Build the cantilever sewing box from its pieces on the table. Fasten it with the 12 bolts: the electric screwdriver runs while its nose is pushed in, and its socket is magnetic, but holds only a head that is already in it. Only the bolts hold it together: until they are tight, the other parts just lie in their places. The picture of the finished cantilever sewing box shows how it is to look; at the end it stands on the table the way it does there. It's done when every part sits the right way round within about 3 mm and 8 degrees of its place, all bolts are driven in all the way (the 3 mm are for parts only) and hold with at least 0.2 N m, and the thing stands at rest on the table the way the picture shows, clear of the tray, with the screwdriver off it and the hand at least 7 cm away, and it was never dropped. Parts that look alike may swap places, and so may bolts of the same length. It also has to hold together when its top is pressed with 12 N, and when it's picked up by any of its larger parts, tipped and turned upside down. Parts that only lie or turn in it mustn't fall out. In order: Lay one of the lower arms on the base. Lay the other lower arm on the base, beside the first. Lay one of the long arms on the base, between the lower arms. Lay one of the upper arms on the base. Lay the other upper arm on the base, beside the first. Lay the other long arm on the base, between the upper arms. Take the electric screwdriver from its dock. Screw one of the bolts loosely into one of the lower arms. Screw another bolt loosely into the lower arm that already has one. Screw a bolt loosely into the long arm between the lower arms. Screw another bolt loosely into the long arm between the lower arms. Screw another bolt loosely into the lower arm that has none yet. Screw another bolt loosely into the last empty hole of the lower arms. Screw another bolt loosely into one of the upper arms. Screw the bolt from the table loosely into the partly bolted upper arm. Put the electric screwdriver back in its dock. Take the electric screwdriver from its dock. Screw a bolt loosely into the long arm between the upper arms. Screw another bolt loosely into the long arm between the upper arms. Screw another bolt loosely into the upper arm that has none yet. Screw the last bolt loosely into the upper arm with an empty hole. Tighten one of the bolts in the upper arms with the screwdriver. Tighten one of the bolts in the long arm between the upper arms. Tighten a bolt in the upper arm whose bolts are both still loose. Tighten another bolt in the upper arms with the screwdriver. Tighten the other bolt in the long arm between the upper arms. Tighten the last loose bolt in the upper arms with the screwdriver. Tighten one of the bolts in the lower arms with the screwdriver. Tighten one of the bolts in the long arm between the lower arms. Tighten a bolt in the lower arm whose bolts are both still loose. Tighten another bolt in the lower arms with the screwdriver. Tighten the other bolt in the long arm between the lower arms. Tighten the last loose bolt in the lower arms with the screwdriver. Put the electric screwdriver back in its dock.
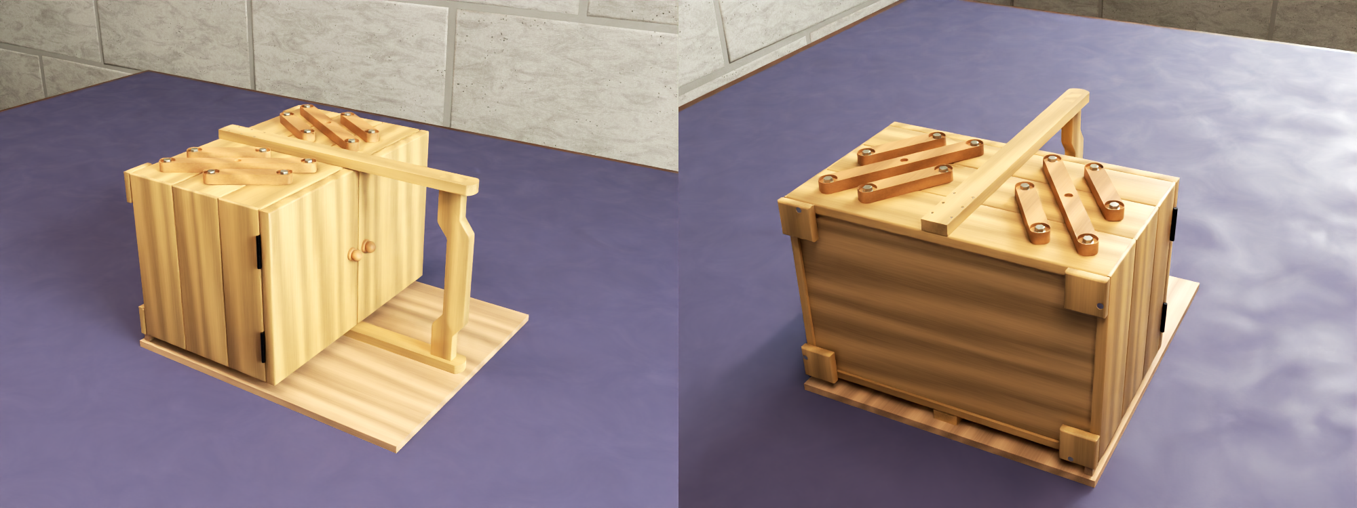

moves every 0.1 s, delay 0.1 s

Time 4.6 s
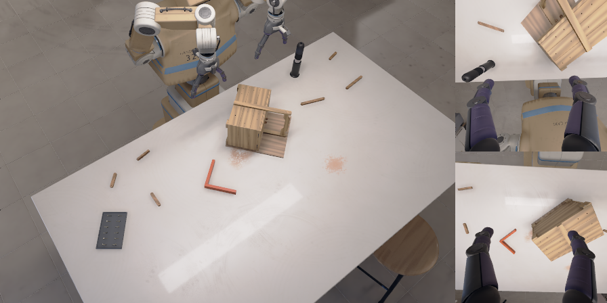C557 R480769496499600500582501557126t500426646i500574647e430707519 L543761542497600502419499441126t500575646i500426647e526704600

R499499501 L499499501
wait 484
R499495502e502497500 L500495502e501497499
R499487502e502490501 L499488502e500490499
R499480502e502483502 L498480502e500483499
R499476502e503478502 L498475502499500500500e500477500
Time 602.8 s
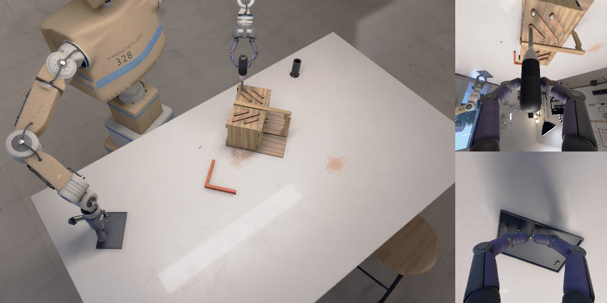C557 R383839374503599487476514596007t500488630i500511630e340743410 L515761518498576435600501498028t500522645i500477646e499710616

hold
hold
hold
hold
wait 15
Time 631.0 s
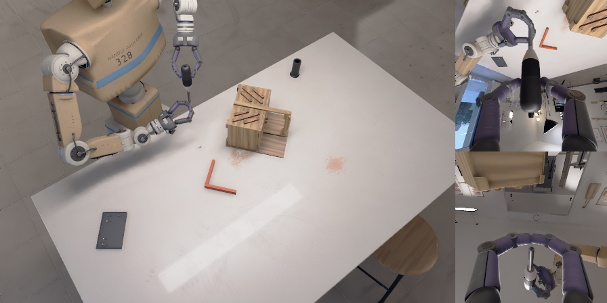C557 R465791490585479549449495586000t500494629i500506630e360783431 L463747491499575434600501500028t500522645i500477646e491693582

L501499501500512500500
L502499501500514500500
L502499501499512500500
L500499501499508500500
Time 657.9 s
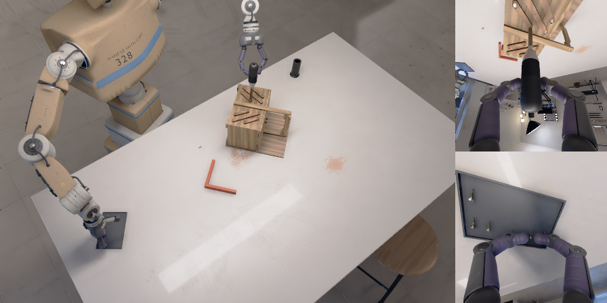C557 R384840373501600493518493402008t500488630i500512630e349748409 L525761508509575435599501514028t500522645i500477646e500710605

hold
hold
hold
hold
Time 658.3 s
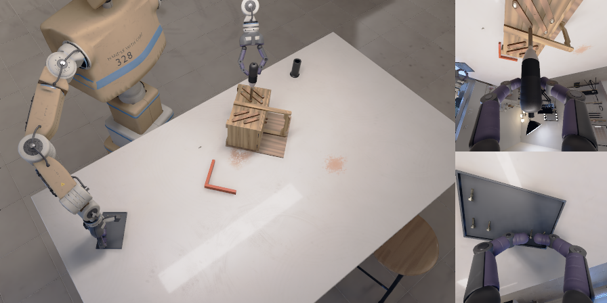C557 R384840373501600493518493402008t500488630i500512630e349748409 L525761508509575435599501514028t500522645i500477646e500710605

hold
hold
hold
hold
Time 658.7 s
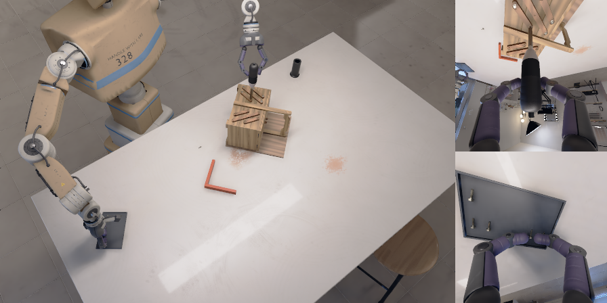C557 R384840373501600493518493402008t500488630i500512630e349748409 L525761508508576435599501514028t500522645i500477646e500710605

hold
hold
hold
hold
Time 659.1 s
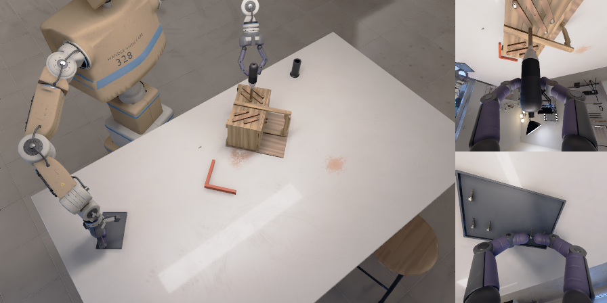C557 R384840373501600493518493402008t500488630i500512630e349748409 L525761508508576435599501514028t500522645i500477646e500710605

hold
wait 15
L499499502
L499500502
L500501502
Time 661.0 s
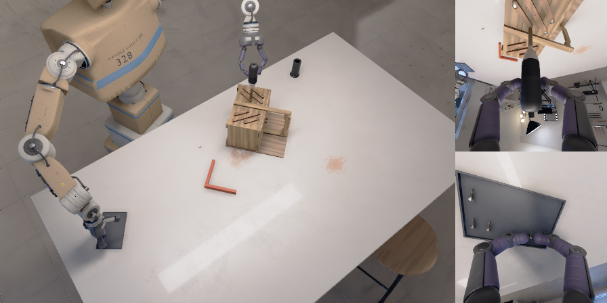C557 R384840373501600493518493402008t500488630i500512630e349748409 L525761508508575435599501514028t500522645i500477646e500710605

hold
L500500502
L499500501
L499501501
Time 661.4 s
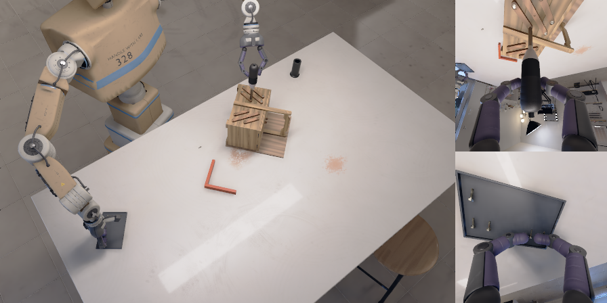C557 R384840373501600493518493402008t500488630i500512630e349748409 L525762508508575435599501514028t500522645i500477646e501711605

hold
L499498502
hold
hold
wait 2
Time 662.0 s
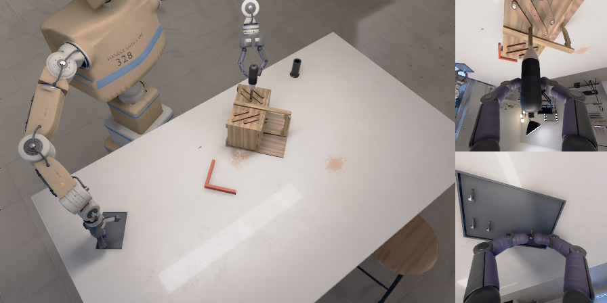C557 R384840373501600493518493402008t500488630i500512630e349748409 L525762507508575435599501514028t500522645i500477646e501711605

hold
hold
hold
hold
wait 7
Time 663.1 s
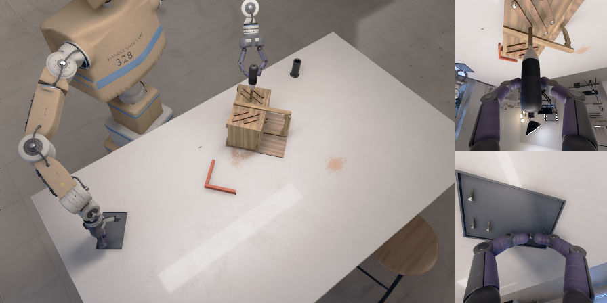C557 R384840373501600493518493402008t500488630i500512630e349748409 L525762507509575435599501514028t500522645i500477646e501711605

hold
hold
hold
hold
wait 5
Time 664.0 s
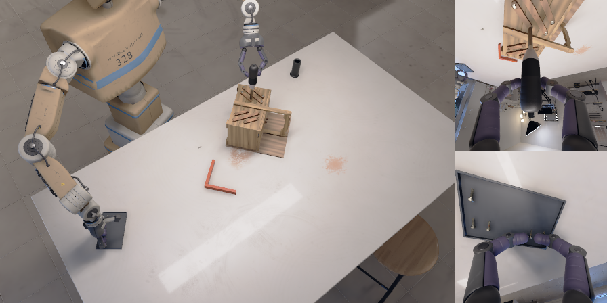C557 R384840373501600493518493402008t500488630i500512630e349748409 L525762507508575435599501514028t500522645i500477646e501711605

hold
hold
hold
hold
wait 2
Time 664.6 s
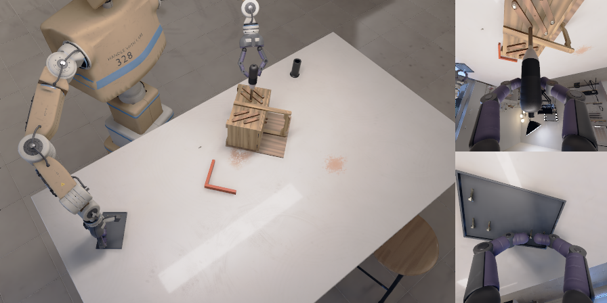C557 R384840373501600493518493402008t500488630i500512630e349748409 L525762507509575435599501514028t500522645i500477646e501711605

hold
L499499502
L499501502
L499502502
L500503503
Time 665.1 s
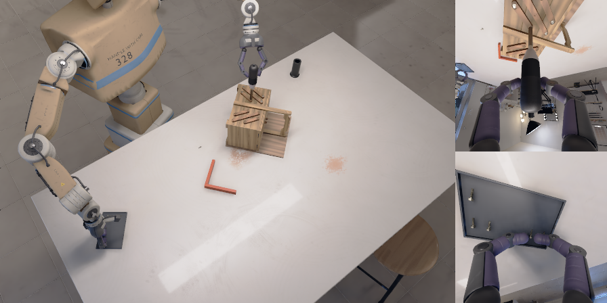C557 R384840373501600493518493402008t500488630i500512630e349748409 L525762507509575435599501514028t500522645i500477646e501711605

L500504503
L500504502
L500504502
L499504502
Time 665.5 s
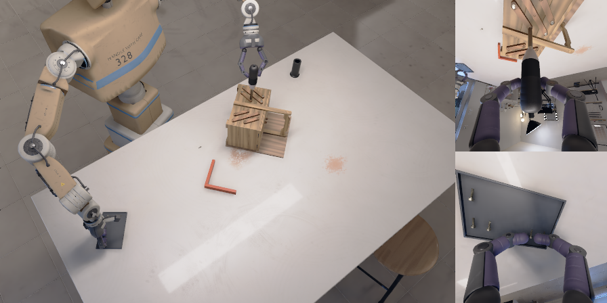C557 R384840373501600493518493402008t500488630i500512630e349748409 L525763507509575434599501514028t500522645i500477646e501712605

hold
hold
hold
hold
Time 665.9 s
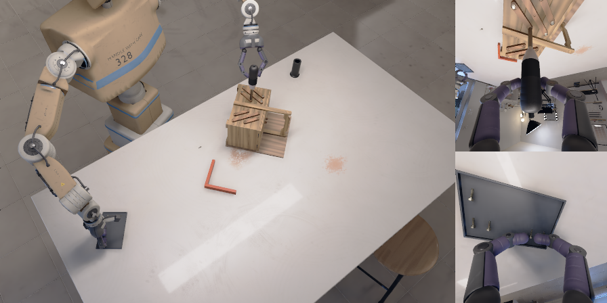C557 R384840373501600493518493402008t500488630i500512630e349748409 L525763507509575434599501514028t500522645i500477646e501712605

hold
hold
hold
hold
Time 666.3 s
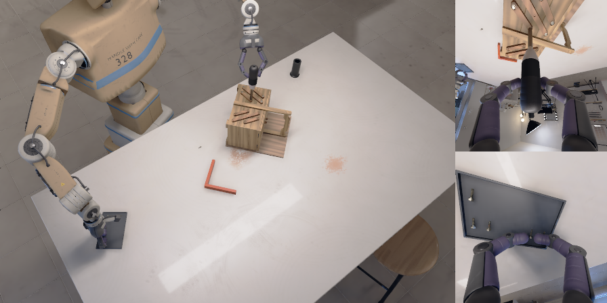C557 R384840373501600493518493402008t500488630i500512630e349748409 L525763507509575434599501514028t500522645i500477646e501712605

hold
L499500502
L499499502
L498498502
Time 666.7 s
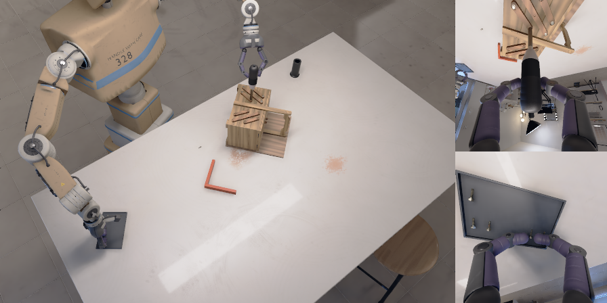C557 R384840373501600493518493402008t500488630i500512630e349748409 L525763507509575435599501514028t500522645i500477646e501712605

L498497502
L499496502
L500493501
L499490501
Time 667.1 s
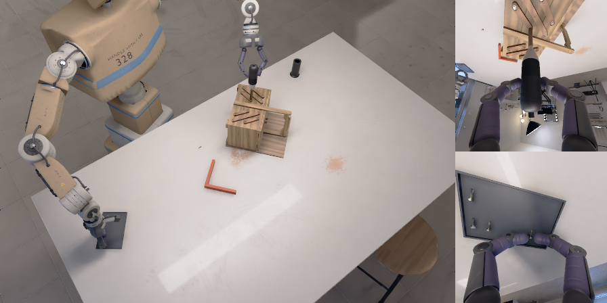C557 R384840373501600493518493402008t500488630i500512630e349748409 L525762508508576435599501514028t500522645i500478646e501711605

L498488501
L499490502
L500492503
L499494503
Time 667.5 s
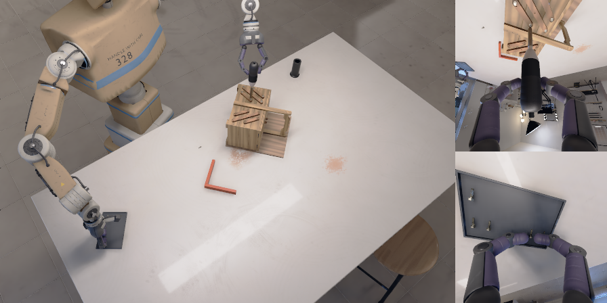C557 R384840373501600493518493402008t500488630i500512630e349747409 L525759508508576435599501514028t500522645i500478646e500709605

L499496502
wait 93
Lt500472487
hold
hold
hold
hold
hold
hold
hold
hold
hold
hold
hold
hold
hold
hold
hold
hold
hold
Li500541478
hold
hold
hold
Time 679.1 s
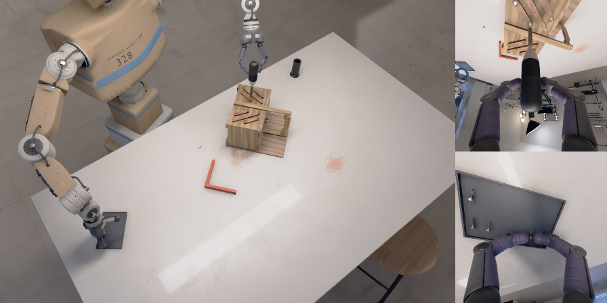C557 R384840373501600493518493402008t500488630i500512630e349748409 L525758508508575435599501514028t500522645i500478646e500709605

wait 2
R499499501500497500500
R499501501500494500500
R500502501
R500503501
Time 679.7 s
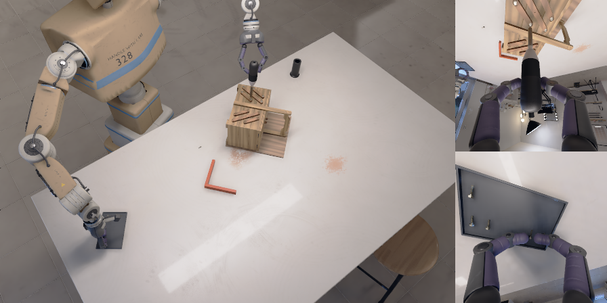C557 R384841372502600493523493403008t500488630i500512630e349748409 L525758508508575435599501514028t500522645i500478646e500709605

R500502502
R499502502
R499502502
R500502502
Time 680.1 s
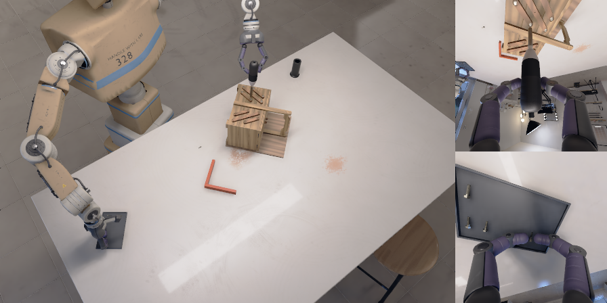C557 R384843372502600493523493403007t500488630i500512630e350749409 L525758508508575435599501514028t500522645i500478646e500709605

R500498501
R500497501
hold
hold
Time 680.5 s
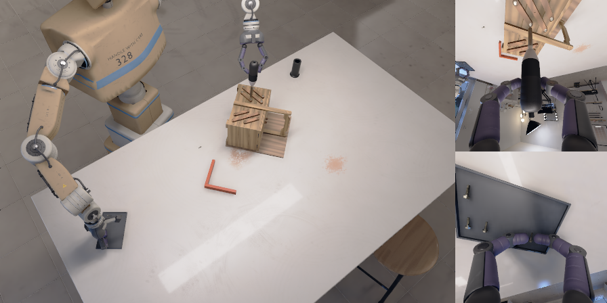C557 R384843372502600493523493403007t500488630i500512630e350749409 L525758508508575435599501514028t500522645i500478646e500709605

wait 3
R499499502
R500502502
R500503501t500504500i500495500
R500502501
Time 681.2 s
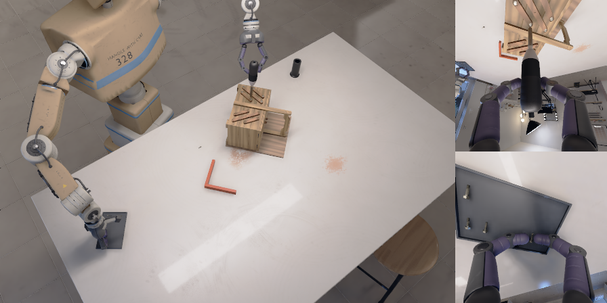C557 R384843373502600493523493403005t500489628i500511630e350749410 L525758508508575435599501514028t500522645i500478646e500709605

hold
Rt500502502i500496501
Rt500499502i500496501
Rt500499501i500498499
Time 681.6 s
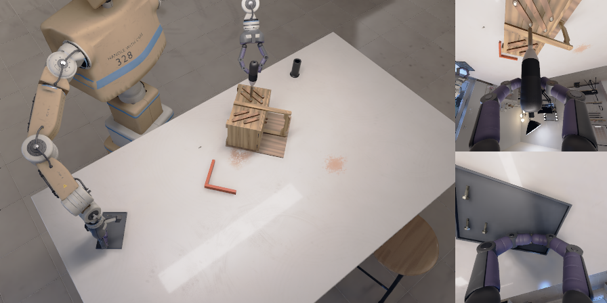C557 R385843372502600493523493403000t500493629i500507630e350749410 L525758508508575435599501514028t500522645i500478646e500709605

R499502501500499500500t500500499i500496497
Rt500502499i500495497
R499499502
R499494502t500503500
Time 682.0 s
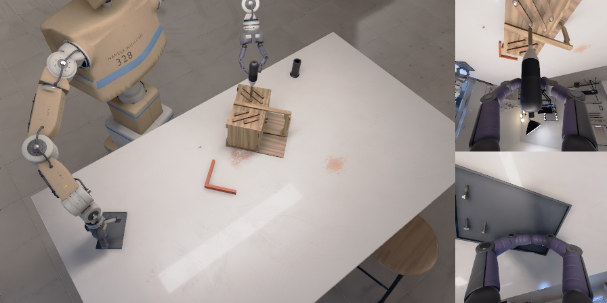C557 R385843372502600493524493403000t500492628i500507630e350749410 L525758508508575435599501514028t500522645i500478646e500709605

R499489501t500503499i500494497
R499487501t500504498i500494497
R499488501t500505497i500493496
Ri500492495
